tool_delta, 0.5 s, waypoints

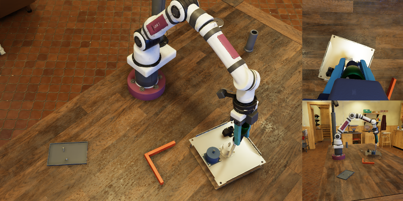R 312 905 543, 15 97 -18, -76 -1 -65, 34. Camera 1880, 1 79 61, 100 -2 0

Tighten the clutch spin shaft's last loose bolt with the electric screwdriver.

R498465504500500500490
